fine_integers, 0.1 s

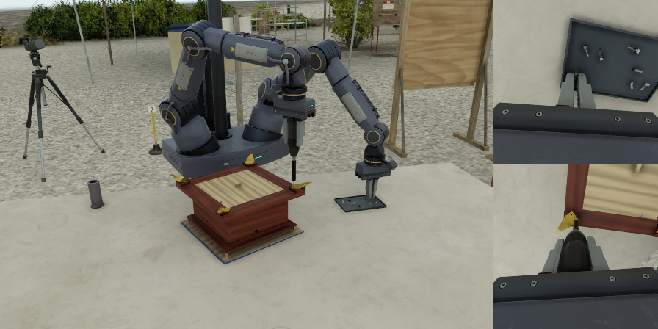R 557 -36 291, 0 0 -100, -95 -31 0, 31. L 519 316 15, -2 0 -100, -18 -98 0, 5. Base. Camera 1470 -656 659, -83 42 -37, 47 88 -3
55713,-3571,29106,-25384,18428,-23,3142,51919,31566,1519,31279,-2902,-294,504,0,0,0

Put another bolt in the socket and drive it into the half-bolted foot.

55742,-3525,29034,-25379,18423,-24,2144,52033,31529,1433,31275,-2902,-280,202,1,-1,-2
